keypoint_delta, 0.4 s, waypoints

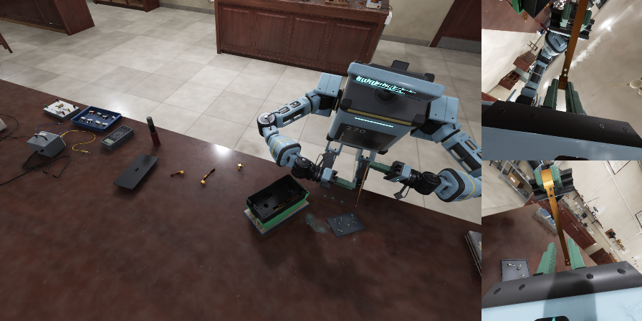R 455 776 615, 92 8 -39, -13 -86 -49, 24. L 544 721 683, -92 -8 39, -13 -86 -49, 16. Base. Camera 1009, 1 72 70, 100 -1 0

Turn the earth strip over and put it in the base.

R529499492500499502500500502 L500500500501504502500496497
